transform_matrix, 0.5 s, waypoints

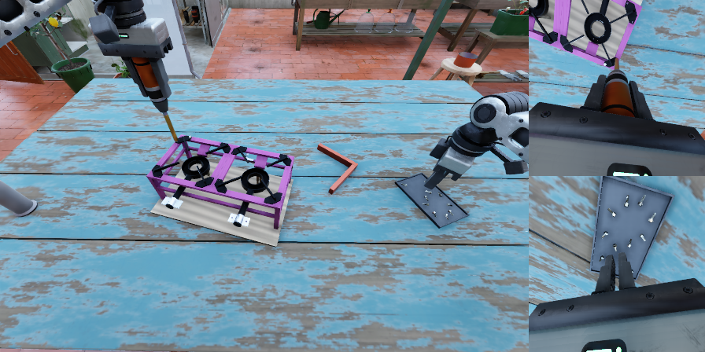R 458 -430 39, 0 -1 -100, -73 68 -1, 7. L 541 226 244, 1 0 -100, 11 99 0, 34. Base. Head 0 50. Camera 116 0 469, 64 0 -76, 0 -100 0
right matrix: -0.682 -0.731 0.000 0.458 -0.731 0.682 -0.008 -0.430 0.005 -0.006 -1.000 0.039; gripper: 0.007
left matrix: -0.994 0.112 0.009 0.541 0.112 0.994 -0.003 0.226 -0.010 -0.002 -1.000 0.244; gripper: 0.034
base: 0.000 0.000 0.000
head: -0.001 0.871

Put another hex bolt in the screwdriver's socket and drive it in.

right matrix: -0.682 -0.731 0.000 0.458 -0.731 0.682 -0.008 -0.430 0.006 -0.005 -1.000 0.039; gripper: 0.009
left matrix: -0.994 0.112 0.002 0.541 0.112 0.994 -0.007 0.226 -0.003 -0.007 -1.000 0.240; gripper: 0.024
